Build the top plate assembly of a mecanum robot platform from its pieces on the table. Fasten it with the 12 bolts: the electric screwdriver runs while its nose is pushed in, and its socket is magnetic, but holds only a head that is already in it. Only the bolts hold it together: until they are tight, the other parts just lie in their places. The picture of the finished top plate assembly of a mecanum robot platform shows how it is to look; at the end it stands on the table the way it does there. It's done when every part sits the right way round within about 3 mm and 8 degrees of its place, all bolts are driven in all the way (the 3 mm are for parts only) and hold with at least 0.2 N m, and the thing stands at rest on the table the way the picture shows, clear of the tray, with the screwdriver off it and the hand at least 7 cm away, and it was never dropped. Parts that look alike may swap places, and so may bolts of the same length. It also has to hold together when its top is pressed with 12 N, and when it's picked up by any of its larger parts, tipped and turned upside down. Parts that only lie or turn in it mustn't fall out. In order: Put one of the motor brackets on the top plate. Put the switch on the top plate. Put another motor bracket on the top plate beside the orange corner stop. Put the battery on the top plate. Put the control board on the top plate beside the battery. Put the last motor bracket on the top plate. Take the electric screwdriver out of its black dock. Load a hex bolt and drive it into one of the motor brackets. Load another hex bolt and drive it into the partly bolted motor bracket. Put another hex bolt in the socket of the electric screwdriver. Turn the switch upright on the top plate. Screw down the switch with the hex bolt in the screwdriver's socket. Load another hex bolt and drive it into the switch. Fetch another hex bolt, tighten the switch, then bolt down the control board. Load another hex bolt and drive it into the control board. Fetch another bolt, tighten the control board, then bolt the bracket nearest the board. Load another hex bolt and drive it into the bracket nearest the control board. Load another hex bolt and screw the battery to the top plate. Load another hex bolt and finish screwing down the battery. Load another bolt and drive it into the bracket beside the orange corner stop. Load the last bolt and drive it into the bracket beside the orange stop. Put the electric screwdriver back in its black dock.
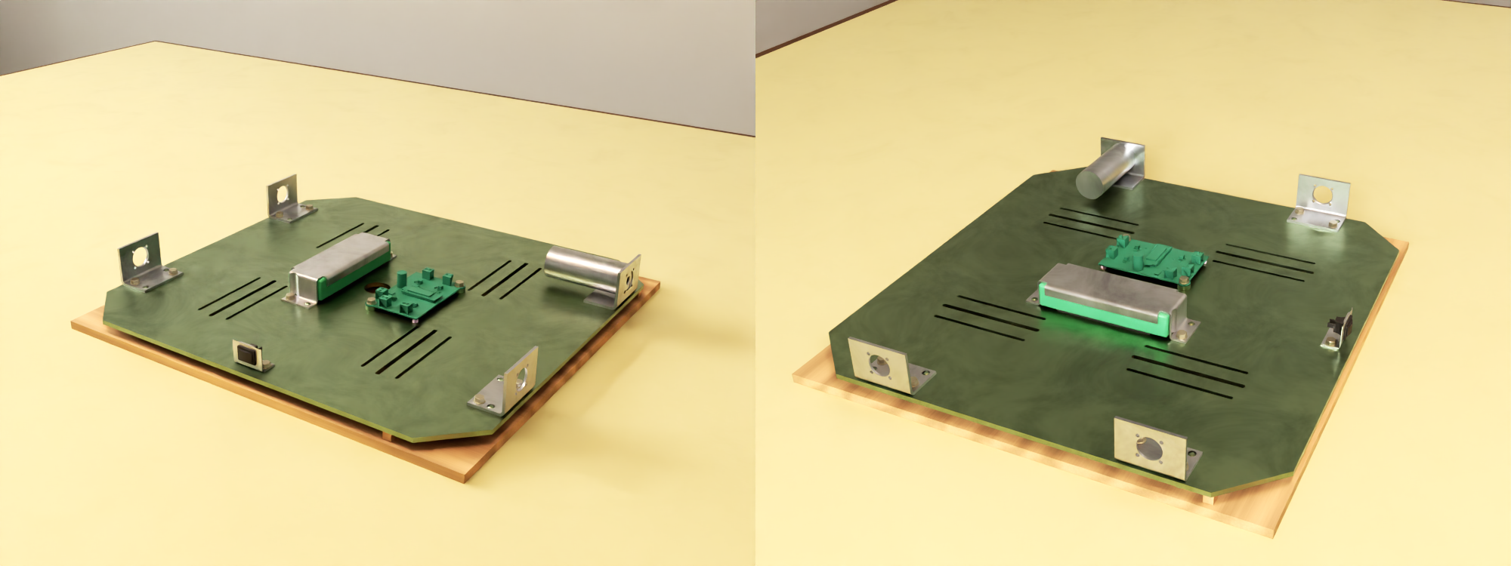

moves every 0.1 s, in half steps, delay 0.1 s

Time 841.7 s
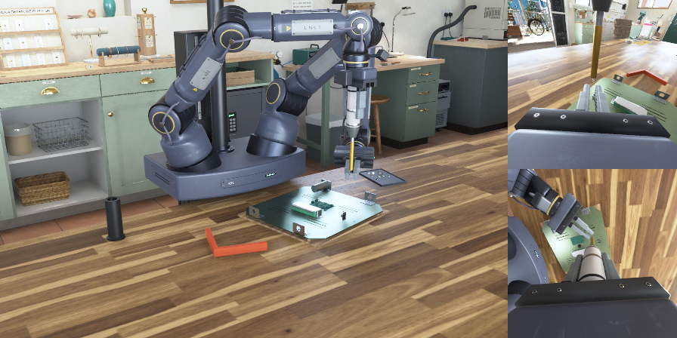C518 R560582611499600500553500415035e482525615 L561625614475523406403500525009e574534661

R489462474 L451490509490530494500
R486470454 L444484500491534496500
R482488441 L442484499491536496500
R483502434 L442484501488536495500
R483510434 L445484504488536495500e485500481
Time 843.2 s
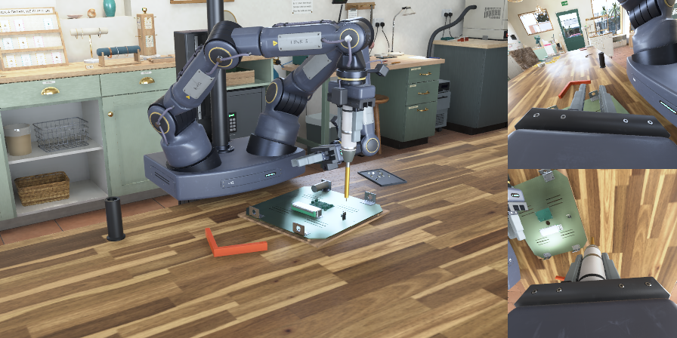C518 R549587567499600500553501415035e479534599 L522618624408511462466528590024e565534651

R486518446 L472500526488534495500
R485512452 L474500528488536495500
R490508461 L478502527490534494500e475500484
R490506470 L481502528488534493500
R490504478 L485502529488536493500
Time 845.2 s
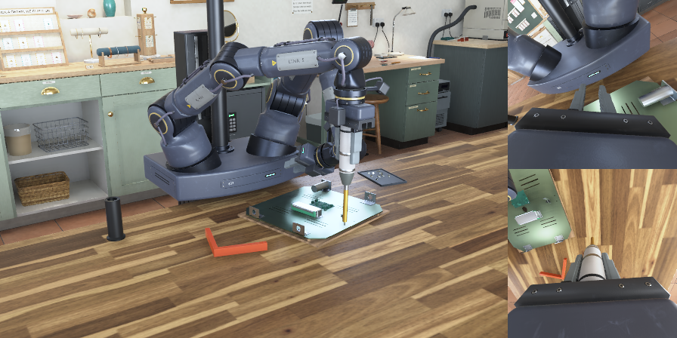C518 R545594548499600500553500415035e483545593 L522627642442543569578553533024e542534639

L530512482489532489500
L532512479489534489500
L533512475487534489500
L531510469486532487500
L532508465486532487500
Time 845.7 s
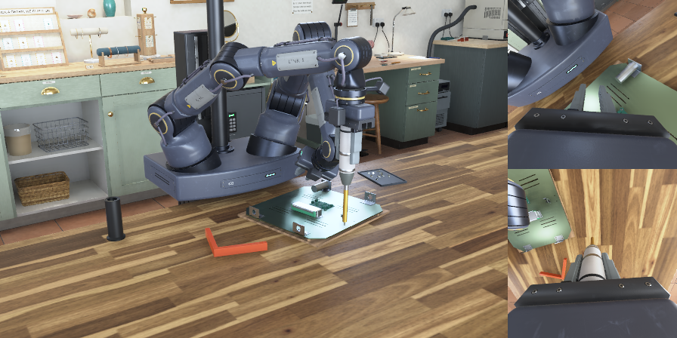C518 R545594548499600500553500415035e483545593 L530631636471556577589546500024e535535637

L533508460486532487500
L529508455486532487500
L528504451486532485500
L527502447485532483500
L527500445485532483500e462510489
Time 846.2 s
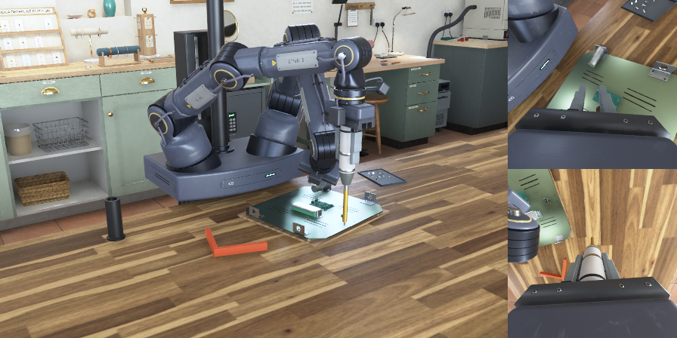C518 R545594548499600500553500415035e483545593 L539634624502568573589533467024e528536635

L528496441488532485500
L527494437487530483500
L524494436485528483500
L522494434485528483500
L519496437485526483500
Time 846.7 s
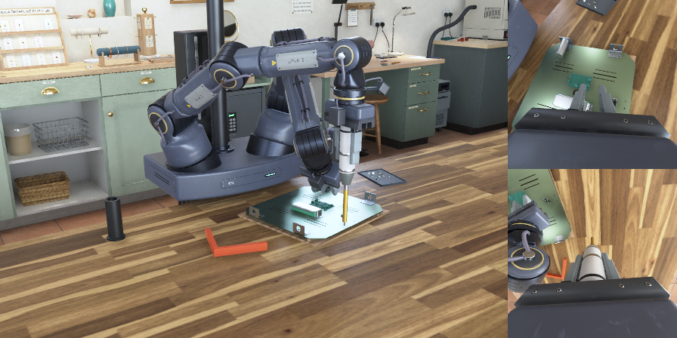C518 R545594548499600500553500415035e482545593 L547633607532574559578514440024e519539632

L513510449488522487500
L509522464492514492500
L504526484497506495500
L502518499
L499508502
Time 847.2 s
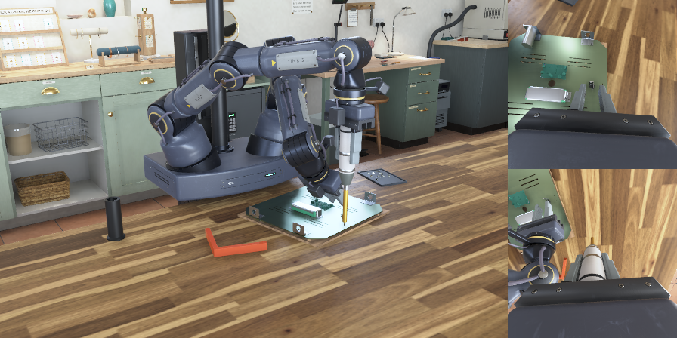C518 R545594548499600500553500415035e482545593 L550637595549574546568500427024e514544630

L499502502
hold
hold
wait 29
L501504504
L501510504
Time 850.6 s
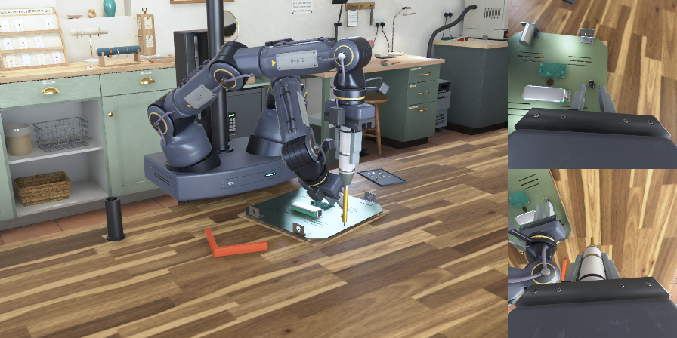C518 R545594548499600500553500415035e482545593 L550638595549574546568500427024e514545629

L501522504
L503532505
L508532508
L511524511
L509516512
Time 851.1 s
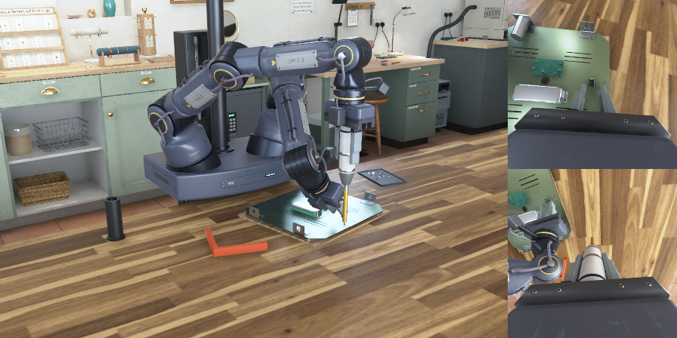C518 R545594548499600500553500415035e482545593 L551645596549574546568500427024e514549627

L506510509
L504508507
L503506505
L503502503
hold
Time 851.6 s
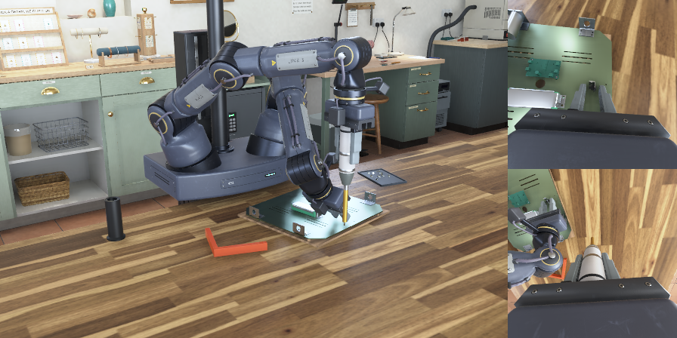C518 R545594548499600500553500415035e482545593 L553648597549574546568500427024e515550627

L499498502498500501496
hold
hold
L501500502
hold
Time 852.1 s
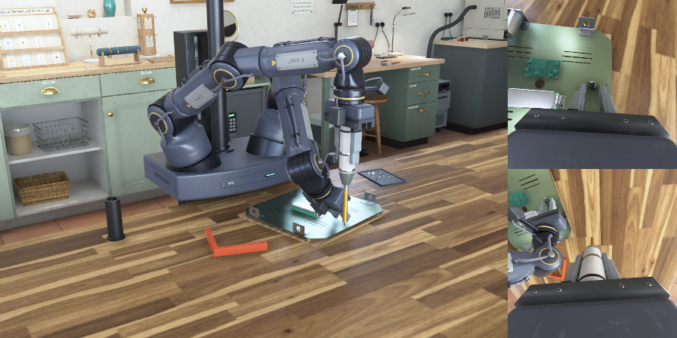C518 R545594548499600500553500415035e482545593 L553648598549574545568500427024e515549627

L501498502500500500496
hold
L499498502500500500496
hold
L501500502500500500497
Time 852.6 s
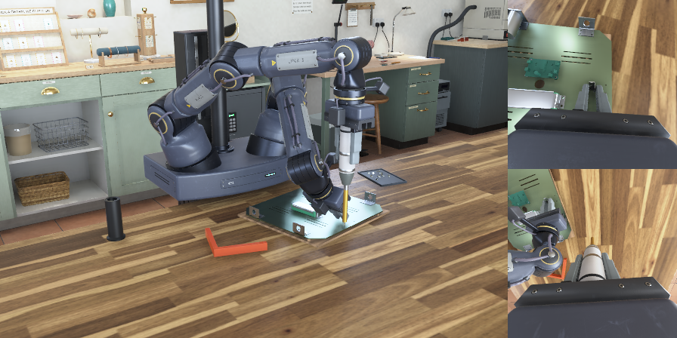C518 R545594548499600500553500415035e482545593 L553648598549574546568500427013e515549627

hold
L501500502500500500497
L499500502500500500497
L499500502500500500497
L499500502500500500497
L501500502500500500497
L501500502500500500497
L501500502500500500506
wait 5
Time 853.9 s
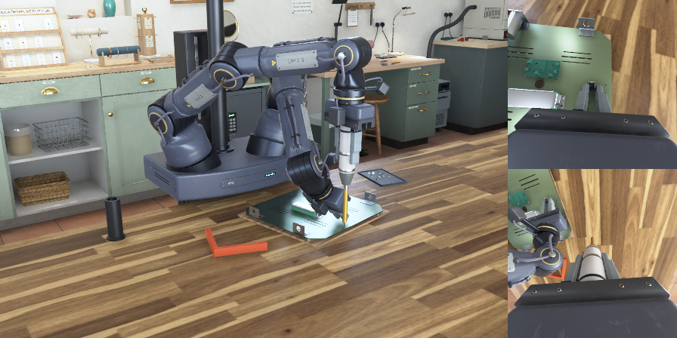C518 R545594548499600500553500415035e482545593 L553648598549574546568500427013e515550627

hold
hold
hold
hold
hold
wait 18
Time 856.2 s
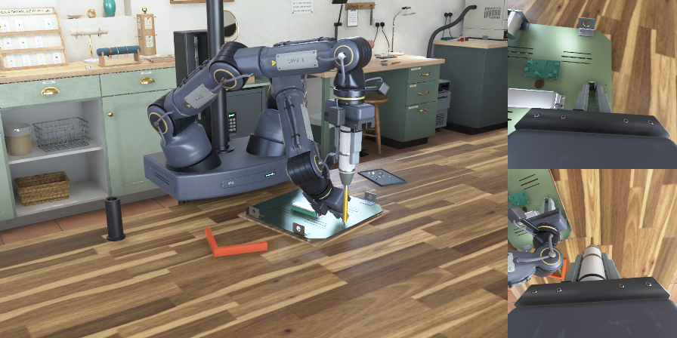C518 R545594548499600500553500415035e482545593 L553648597549574546568500427013e515550627

hold
hold
R494496502 L499492502
R488494503 L499482502e495490505
R474492503500502500500 L499472502495500503500
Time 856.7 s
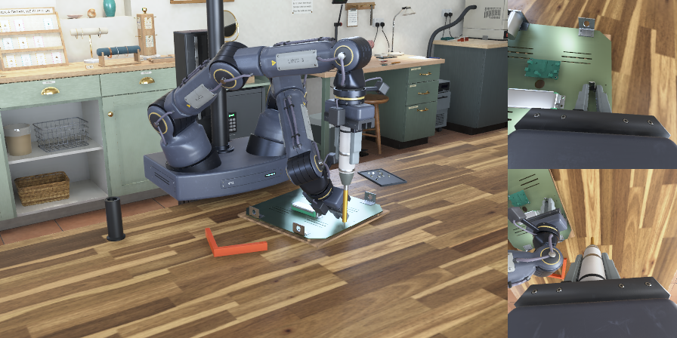C518 R545594548499600500553500415035e482545593 L553648598549574546568500427013e515550627

R457490503500506500500 L499468502490500511500
R441488503500510500500 L500472500486500516500
R429486506500514500500 L499484498479500522500
R422486508500516500500 L501492498476500525500
R417486507500518500500e422462502 L503492497474500528500
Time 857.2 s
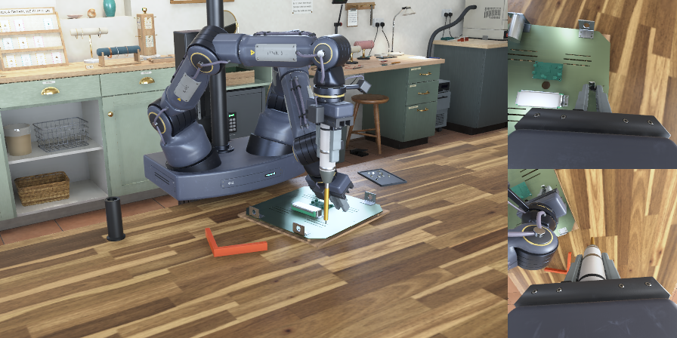C518 R532592548499600500547500412035e467534592 L553641597540584537568500427013e520539633

R419486505500518500500 L503492497474500528500
R419486505500518500500 L503494497476500527500
R421484506500518500500 L503494497476500527500
R421484506501518502500 L505494497474500526500
R421484506501518502500 L507494496474500526500
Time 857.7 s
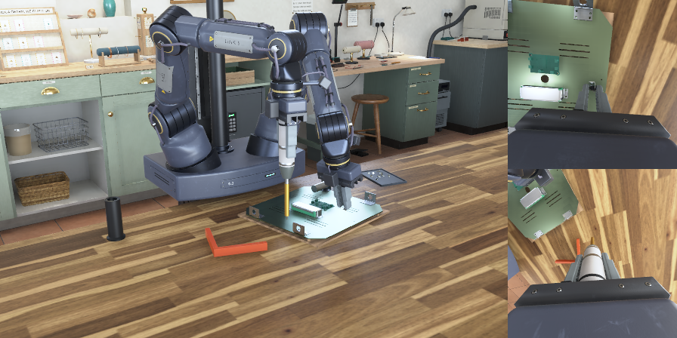C518 R510589550500600499531500405035e447523596 L554640596516597516568501427013e535528643

R422484504500518500500 L506494498476500527500
R422486502500516500500 L506496498474500528500
R422486502500516500500 L506498498474500528500
R421488505500518500500 L508498498474500528500
R423488506500518500500 L507496496474500528500
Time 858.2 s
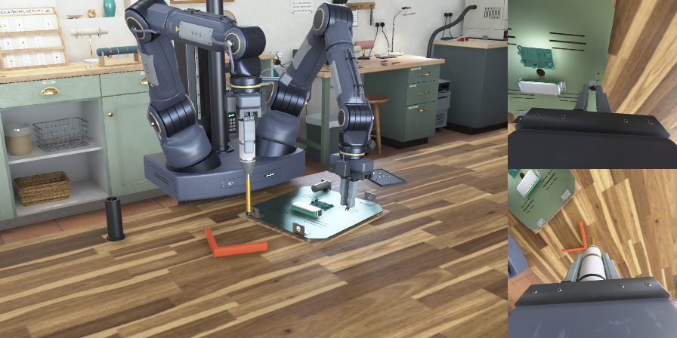C518 R488586550500600500515500401035e431516604 L555639595490599491568500427013e554524654

R419488507500518500500 L508496498474500528500
R419486505500518500500 L506498498476500527500
R418486503501518502500 L505498497474500528500
R419484501501518502500 L505498497474500528500
R421482500500518500500 L506498498474500528500
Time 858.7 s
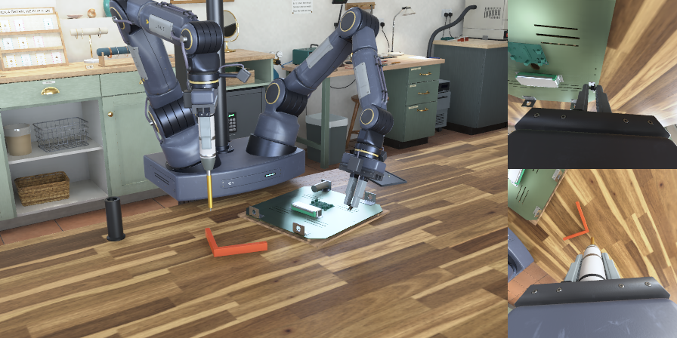C518 R466584551500600500497500400035e421512614 L557639593466589469568500426013e574530666

R418484503500518500500 L503500497474500528500
R422486504500516500500 L501506498478498525500e560558538
R430490502500516500500 L501510498480498520500
R443490503500512500500 L502516499485500514500
R455490504499506502500 L502526501
